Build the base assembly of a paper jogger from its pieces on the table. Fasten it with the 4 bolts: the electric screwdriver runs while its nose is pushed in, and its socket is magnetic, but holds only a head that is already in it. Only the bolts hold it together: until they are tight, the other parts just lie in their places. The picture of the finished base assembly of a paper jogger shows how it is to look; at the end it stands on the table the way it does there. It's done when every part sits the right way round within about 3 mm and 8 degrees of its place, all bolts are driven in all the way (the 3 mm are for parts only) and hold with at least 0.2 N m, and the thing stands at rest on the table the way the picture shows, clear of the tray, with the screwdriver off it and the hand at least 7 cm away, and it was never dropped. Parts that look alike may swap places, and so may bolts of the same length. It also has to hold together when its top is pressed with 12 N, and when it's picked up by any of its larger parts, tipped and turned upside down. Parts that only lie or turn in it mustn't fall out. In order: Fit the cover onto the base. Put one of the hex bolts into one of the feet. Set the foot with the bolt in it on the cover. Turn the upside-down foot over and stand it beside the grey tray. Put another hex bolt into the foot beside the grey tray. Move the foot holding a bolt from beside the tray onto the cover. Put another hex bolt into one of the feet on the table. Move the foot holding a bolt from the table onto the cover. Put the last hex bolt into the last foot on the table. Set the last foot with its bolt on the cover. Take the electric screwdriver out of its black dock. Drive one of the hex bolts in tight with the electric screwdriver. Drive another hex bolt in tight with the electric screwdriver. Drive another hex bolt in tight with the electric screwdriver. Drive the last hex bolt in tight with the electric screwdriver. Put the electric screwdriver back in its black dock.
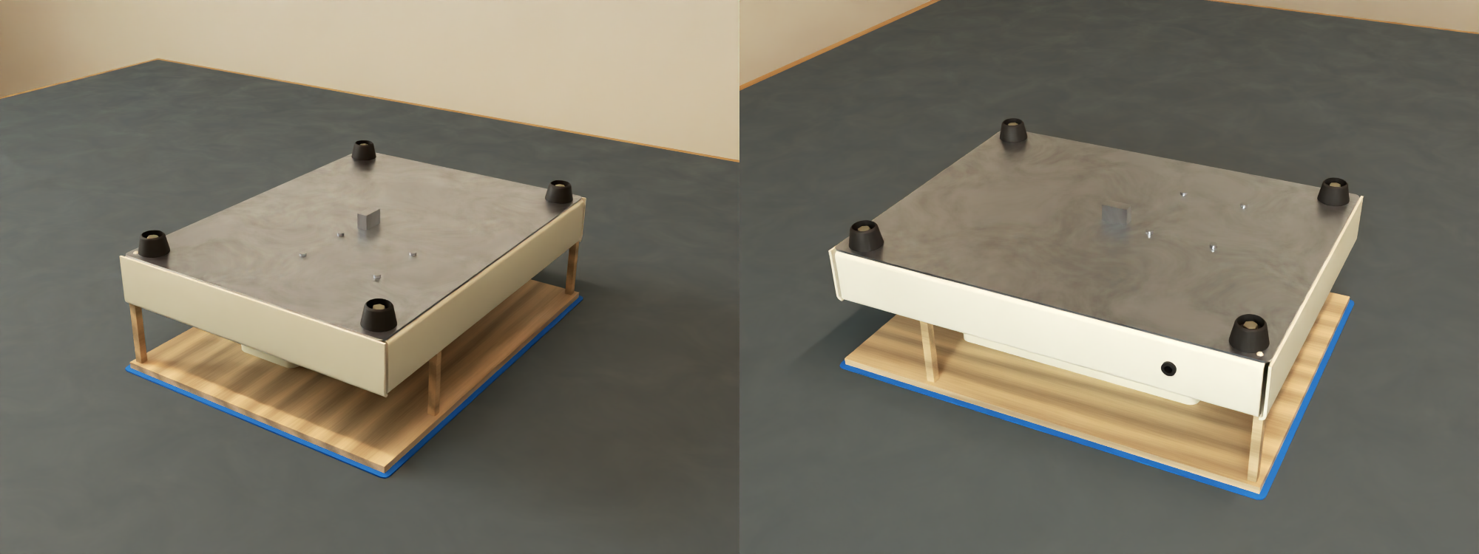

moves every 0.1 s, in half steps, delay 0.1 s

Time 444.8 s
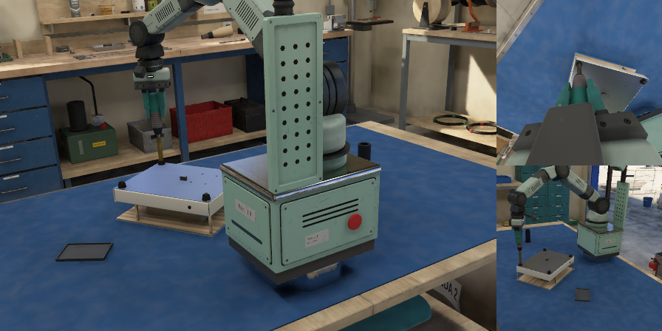C520 R429596624501600500600499501030e488507577

hold
hold
hold
hold
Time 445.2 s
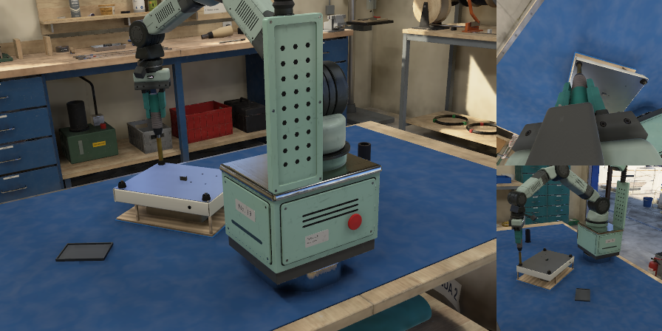C520 R429596624501600500600499501030e488507577

hold
R500508502
R502508502
hold
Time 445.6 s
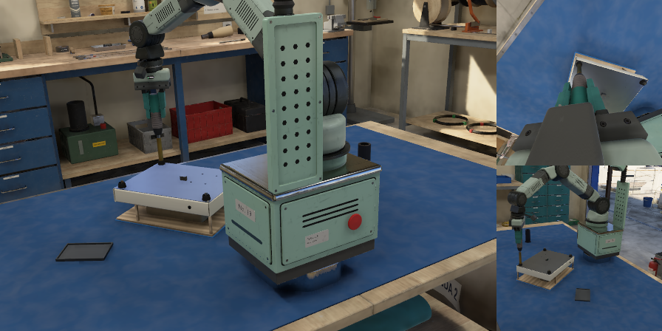C520 R429596624501600500600499503030e488506577

hold
R500508502
hold
hold
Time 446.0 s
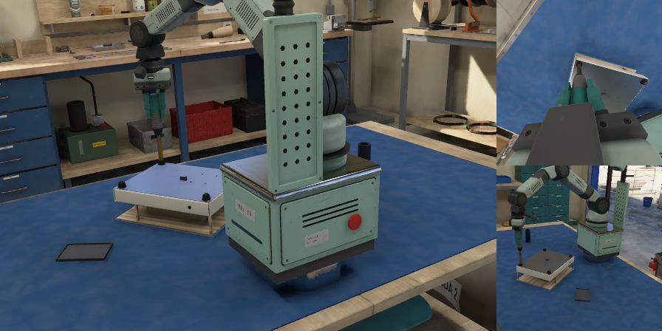C520 R429596624500600500600500501030e488506577

R502510502
hold
R502508502
hold
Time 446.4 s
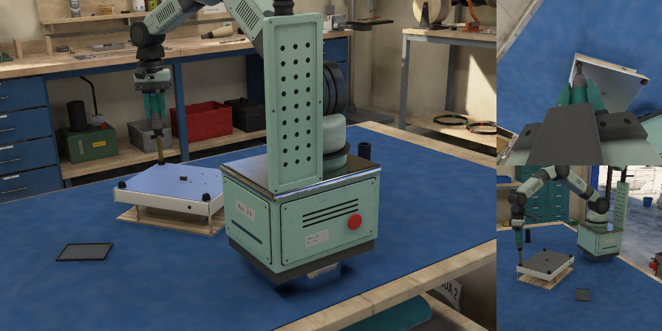C520 R429596624500600500600500501030e488506577

hold
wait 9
R500508502
R500490502
R500466500
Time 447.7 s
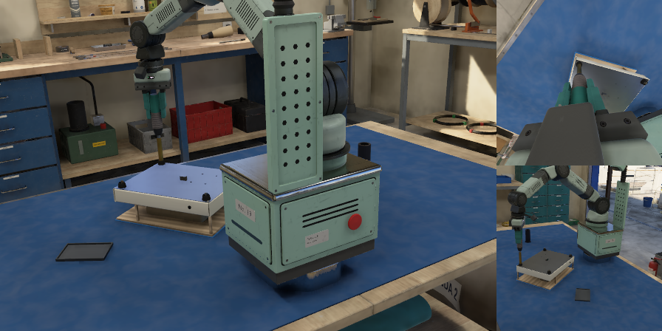C520 R429596624500600500600500501030e488506577

R491450479
R479442448
R465454424500502500500
R458474413
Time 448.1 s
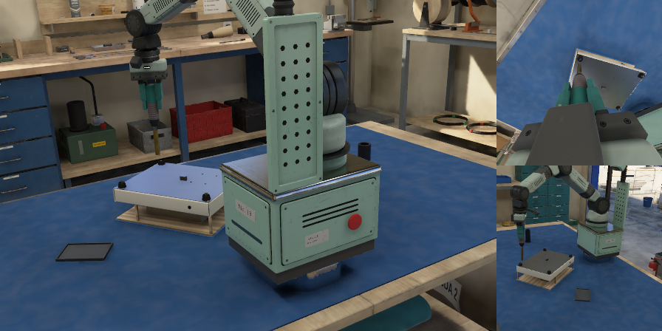C520 R428589620500600501600500501030e488501572

R453486406
R451494406500502500500
R454500415
R457504421e478494475
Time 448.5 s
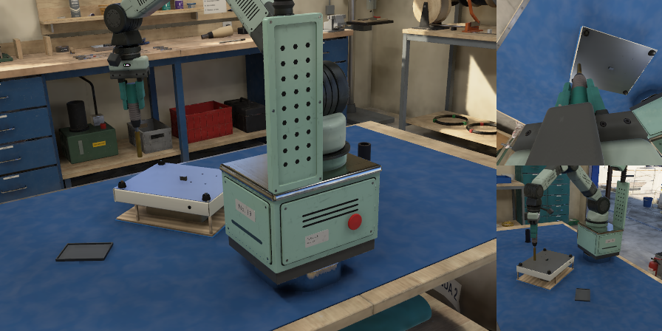C520 R418583599500600501600500500030e484495562

R465504436
R473502449500502500500
R483500468
R492498487
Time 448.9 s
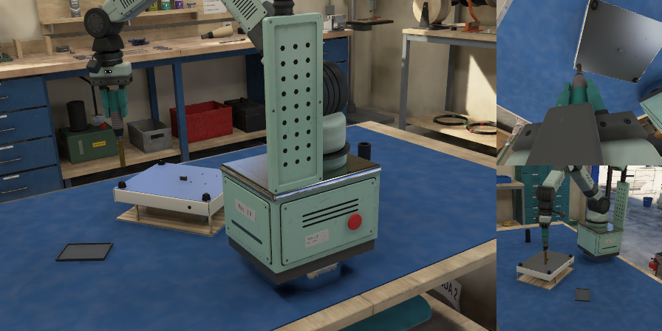C520 R410585585500600501600500499030e480494557

hold
hold
hold
hold
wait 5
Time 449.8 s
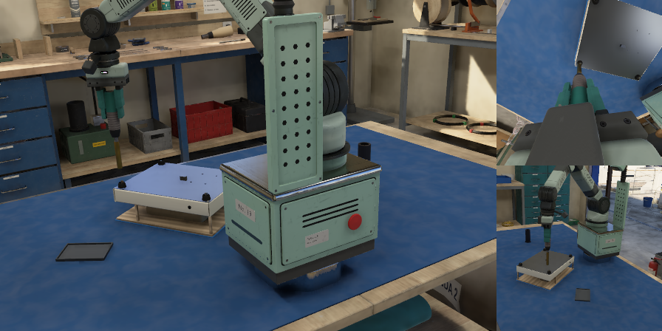C520 R409585583500600501600500498030e479494557

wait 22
R503500504496500501500
R503506510490500503500
R507512519485500506500
R512520529479500509500
R519526534473500512500
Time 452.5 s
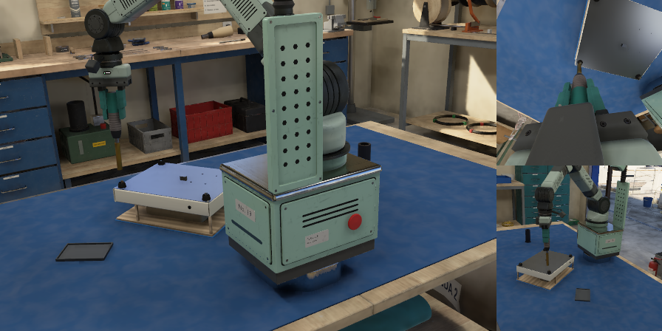C520 R410586585498600496600502498030e481495560

R519528536471500512500
R517528536471500512500
R512526531473500510500
R512522527477500509500
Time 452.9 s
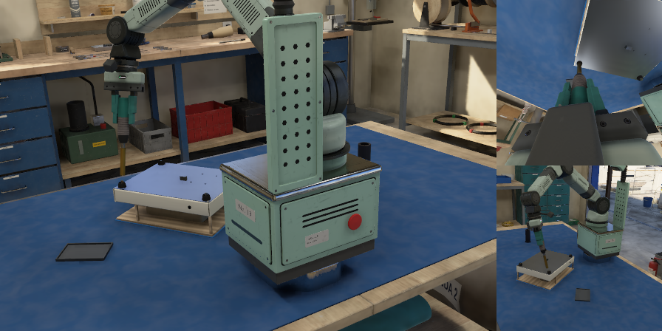C520 R413592593490596475599510497030e486503573

R506514517483500506500
R503510510488500504500
R500506502
R497504496
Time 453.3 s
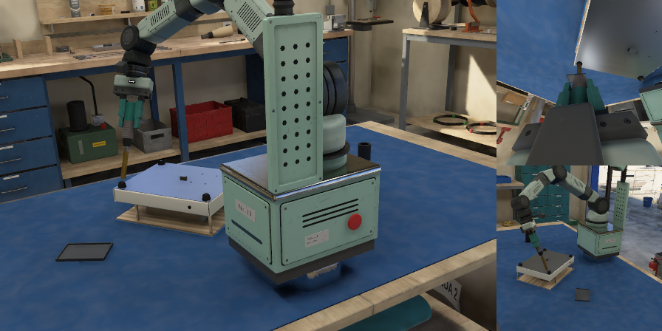C520 R415596597485591462599514496030e488511580

R497502494
R499500494
R499500494
R497502494
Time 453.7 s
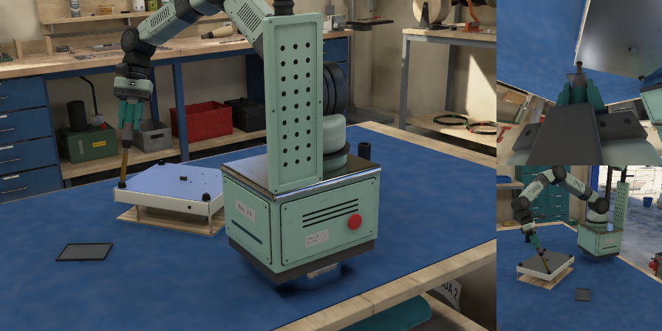C520 R415596596485591461599514496030e488511580

R497502494
R497504494
R497504496
R497500494504500499500
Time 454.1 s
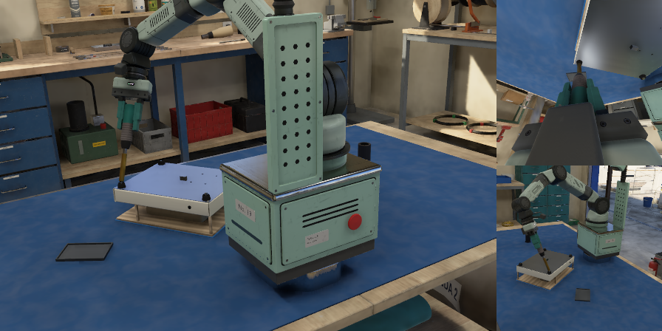C520 R414597595485591460599514496030e488511580

R492496487514500496500
R489494477523500493500
R485494468529500490500
R485494462533502489500
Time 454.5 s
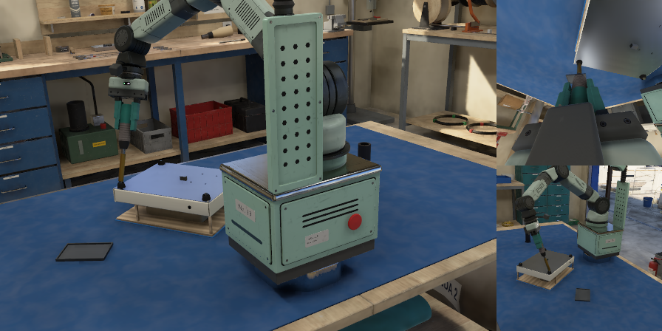C520 R413596592488594468599511497030e486507576

R485496462535502487500
R485496466531500488500
R489500475525500491500
R494502483520500495500
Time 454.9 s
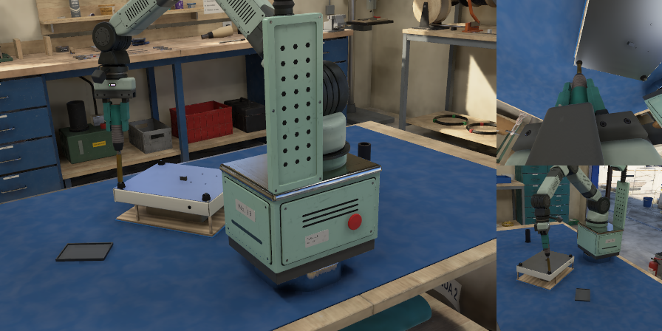C520 R410594584497599490600503498030e479498562

R497504492512500496500
hold
R500508502504500499500
hold
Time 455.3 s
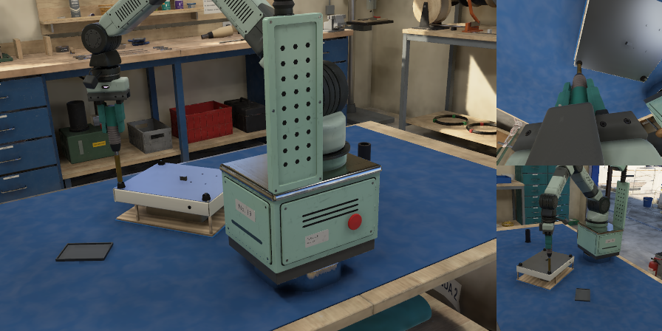C520 R409593581500600499600500499030e477496557

R502508502
hold
hold
hold
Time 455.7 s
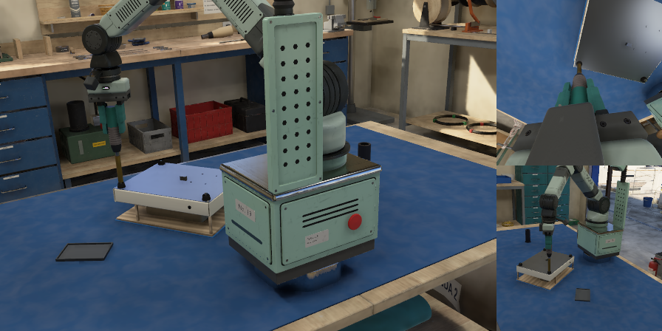C520 R409594581500600500600500499030e476496557

hold
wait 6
R500506502
R500508502
hold
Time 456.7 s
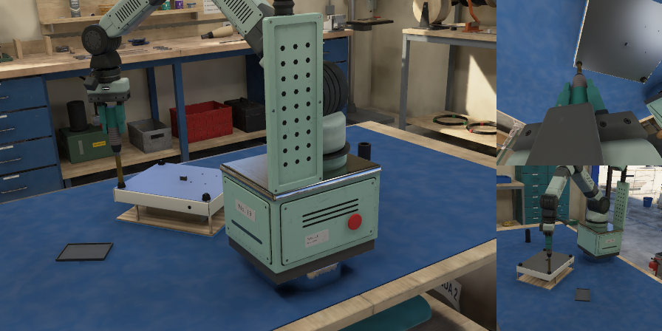C520 R409594581500600500600500499030e476496557

R500508502
hold
hold
hold
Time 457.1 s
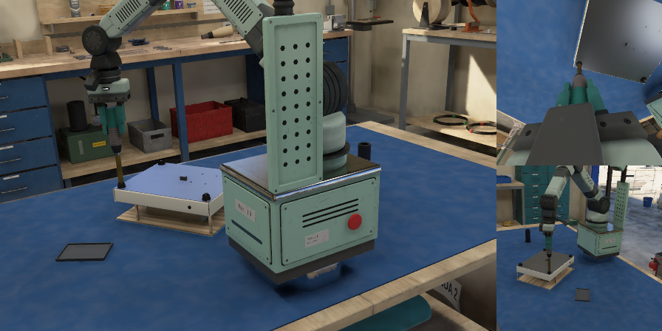C520 R409594581500600500600500499030e476496557

hold
hold
hold
R500508500
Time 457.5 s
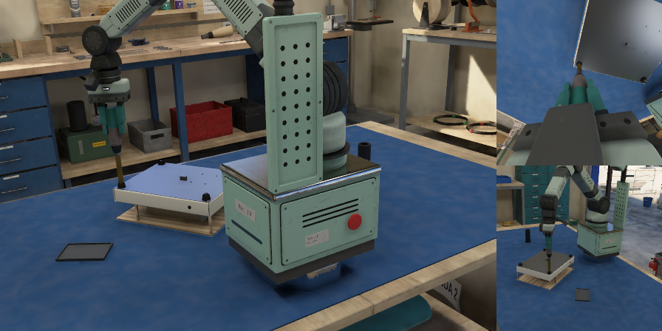C520 R409594581500600500600500499030e476496557

Re501504506
hold
R500506502
hold
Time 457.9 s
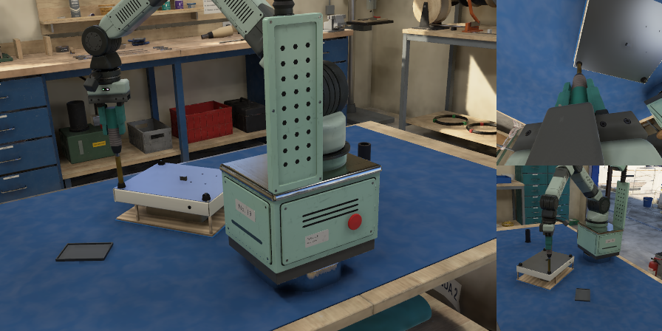C520 R409595581500600500600500499030e477496558

R500508502
hold
hold
hold
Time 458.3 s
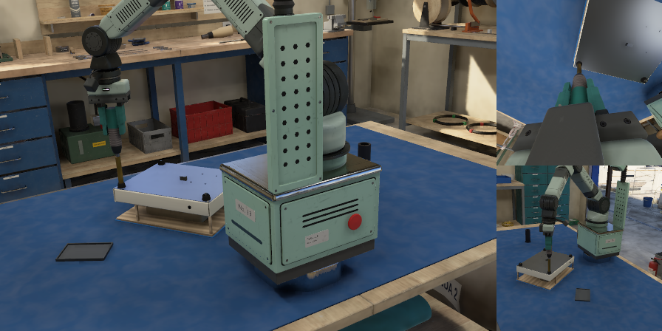C520 R409595581500600500600500499030e476497558

R500508500
hold
hold
R500508502
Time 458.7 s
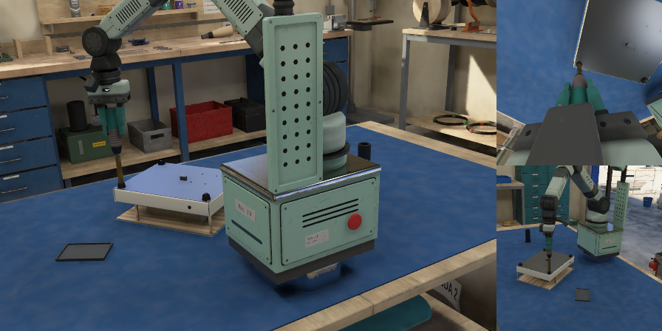C520 R409595581500600500600500499030e476497558

hold
hold
hold
R500508502
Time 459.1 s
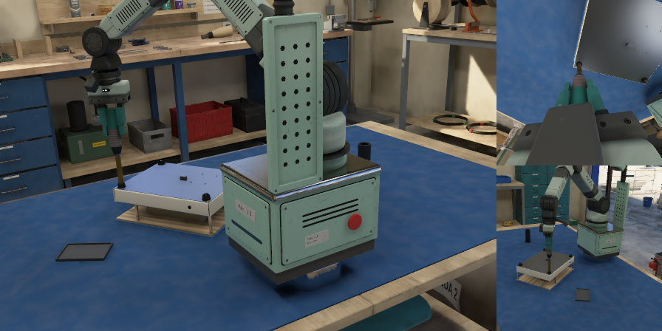C520 R409595581500600500600500499030e476497558

hold
hold
R500508500
hold
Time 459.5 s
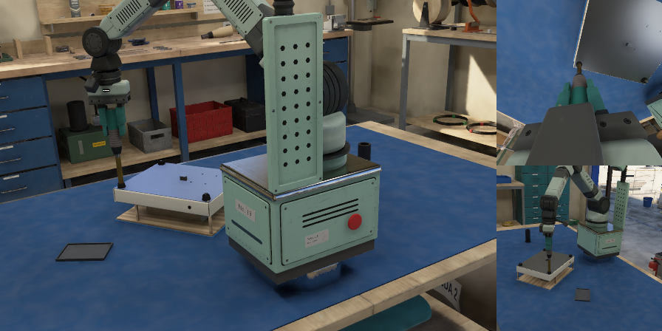C520 R409595581500600500600500499030e476497558

R498508502
hold
hold
R500506500
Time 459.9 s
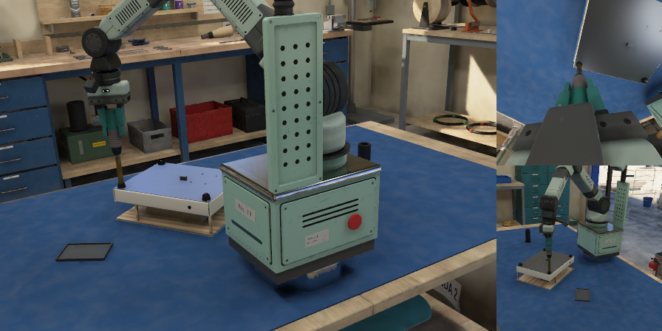C520 R409595581501600500600499499030e476497558

hold
hold
R500508500
hold
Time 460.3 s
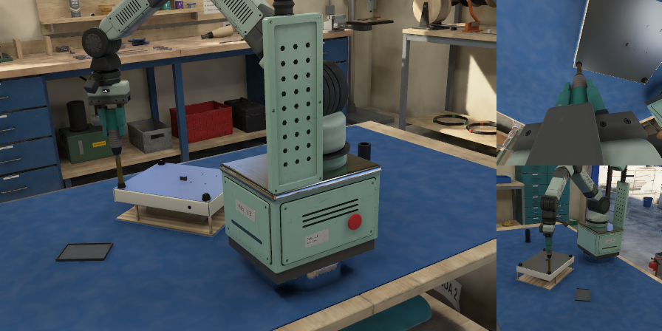C520 R409595581500600500600500499030e476497558

R500508500
hold
R500508500
hold
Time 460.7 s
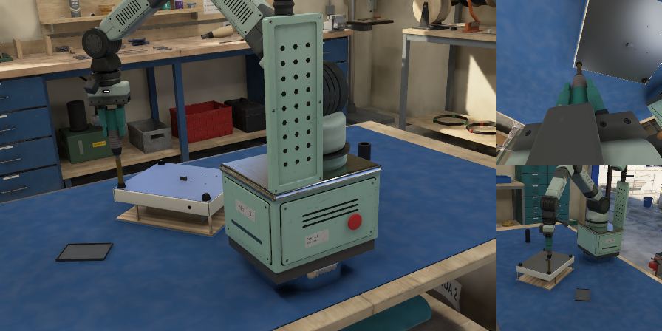C520 R409596581500600500600500499030e476497558

R500508502
hold
hold
hold
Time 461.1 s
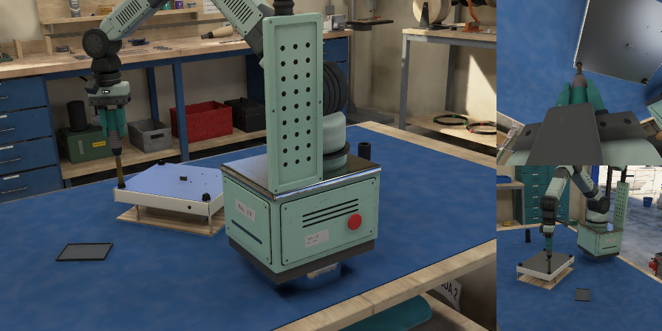C520 R409596581500600500600500499030e476497558

hold
hold
hold
hold
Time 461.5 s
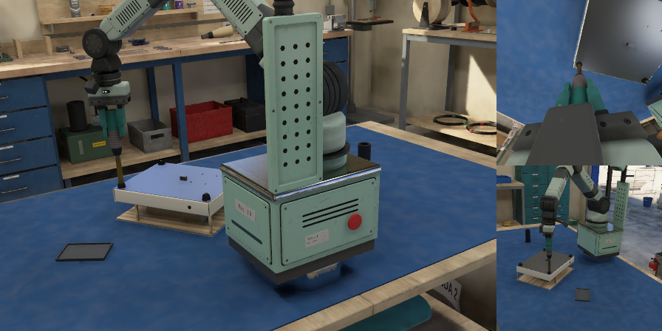C520 R409596581500600500600500499030e476497558

hold
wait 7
R500500502
R500478500
R508458497
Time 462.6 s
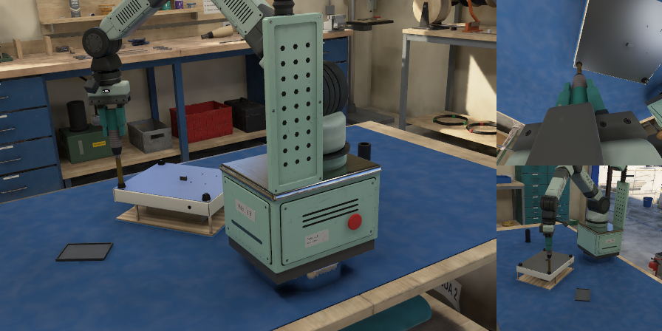C520 R409595581500600500600500499030e476497558

R531446488500502500500
R558450478500504500500
R576466465500504500500
R587482458500504500500
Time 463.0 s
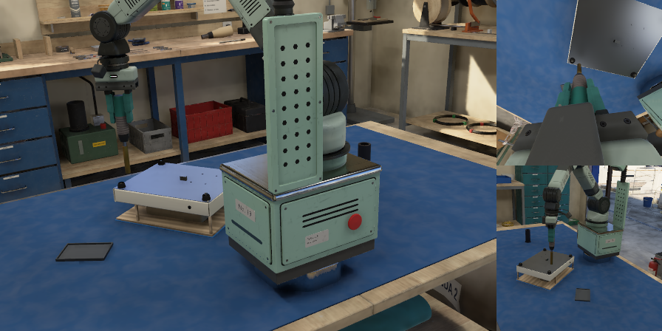C520 R418586578499600500600501497030e483489554

R589490459
R592494461500504498500
R594498461
R595500457500504498500
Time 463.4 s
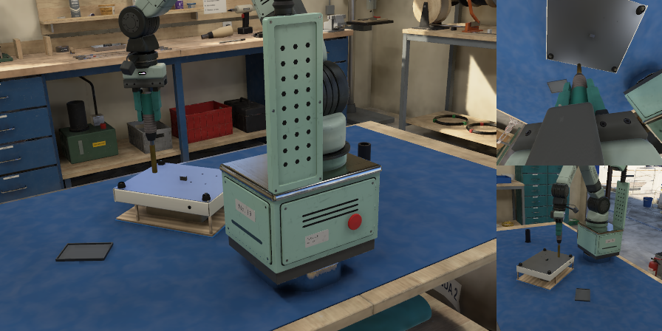C520 R437584569500600501600500494030e496478544

R593502457498504500500
R593502457498504500500
R582502463500504498500
R566500469
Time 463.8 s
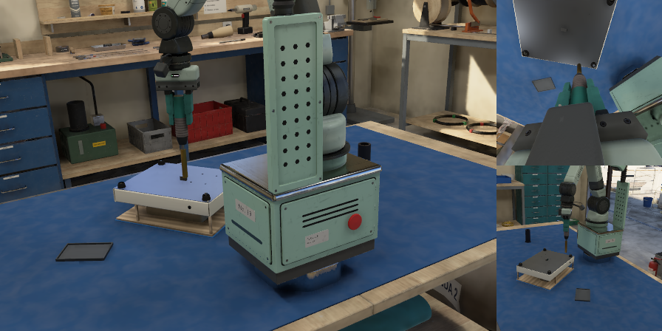C520 R455585561499600500600501492030e508471532

R551500477500502500500
R538500485
R521498491
hold
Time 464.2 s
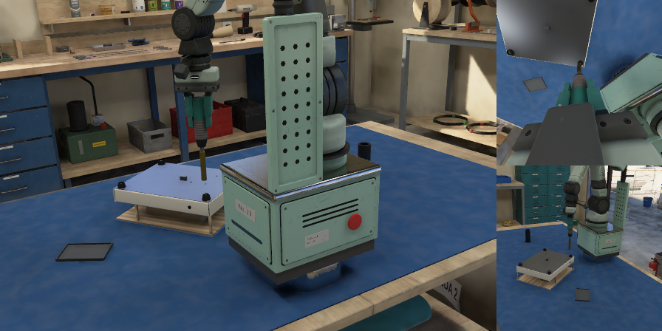C520 R467585556499600501600501490030e514468523

R500498500
hold
hold
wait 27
R497504506496500499500
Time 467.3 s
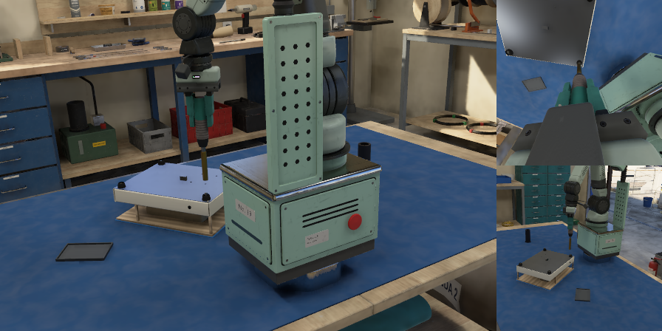C520 R467585556499600500600501490030e515468523

R496510517487500496500
R493516525479500495500
R490520530475500493500
R489522534473500494500e477532594
